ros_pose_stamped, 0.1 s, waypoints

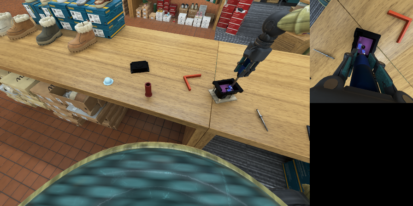R 683 -428 206, 1 1 -100, 97 24 2, 31. Base. Camera 124 3 654, 59 3 -81, 6 -100 0
pose: {position: {x: 0.6833, y: -0.4282, z: 0.2055}, orientation: {x: 0.617, y: 0.787, z: 0.010, w: 0.001}}
gripper: {position: 0.0313}
base: {forward: 0.0000, left: 0.0000, turn_left: 0.000}

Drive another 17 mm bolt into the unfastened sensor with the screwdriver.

pose: {position: {x: 0.6837, y: -0.4319, z: 0.2020}, orientation: {x: 0.617, y: 0.787, z: 0.008, w: 0.002}}
gripper: {position: 0.0000}
